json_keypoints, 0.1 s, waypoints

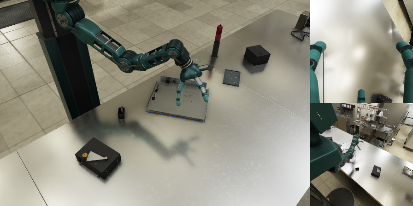R 698 236 193, 63 -23 -74, 7 -93 35, 148, tips 0 -84 152, 73 42 153, -73 42 153. Base. Camera 1175 -422 932, -55 47 -69, 66 75 0
{"arm": {"points": [621.6, 263.4, 282.1, 691.2, 314.1, 163.7, 703.8, 157.6, 222.9], "thumb": [0.0, -84.5, 152.3], "index": [72.9, 42.1, 152.7], "middle": [-72.5, 41.9, 152.7]}, "base": [0.0, 0.0, 0.000]}

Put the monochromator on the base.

{"arm": {"points": [647.9, 199.5, 308.3, 731.6, 236.8, 194.3, 769.1, 117.8, 305.3], "thumb": [0.0, -83.9, 152.1], "index": [73.1, 42.3, 152.6], "middle": [-72.8, 42.1, 152.6]}}
